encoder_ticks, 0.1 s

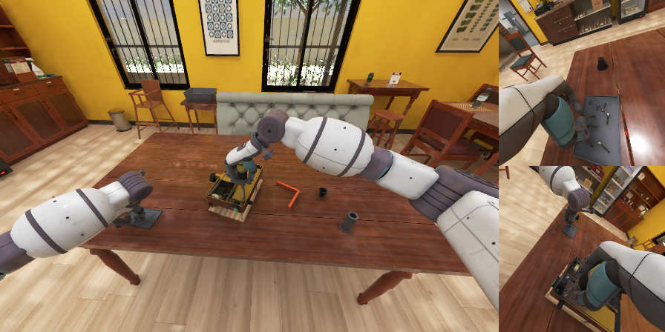R joints 98 35 -72 104 80 -68 -10, 690 30 226, 3 -7 -100, 26 96 -6, 24, tips 21 30 153, 33 75 154, 9 74 154. L joints 62 60 -50 103 40 -109 146, 638 500 30, 18 -3 -98, 36 -93 9, 2, tips 24 -42 133, 27 -75 136, 8 -55 93. Torso joints 452. Base. Head 0 38. Camera 217 0 662, 79 0 -62, 0 -100 0
3162,2441,1234,3234,2961,1278,1932,24,21,30,153,33,75,154,9,74,154,2755,2735,1480,3223,2503,813,3706,2,24,-42,133,27,-75,136,8,-55,93,452,0,0,2048,2048,2481

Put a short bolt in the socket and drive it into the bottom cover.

3156,2447,1240,3238,2966,1286,1928,10,24,51,148,31,61,149,9,66,151,2755,2736,1480,3223,2503,813,3706,2,24,-43,133,26,-74,136,8,-55,93,452,0,0,2048,2047,2482
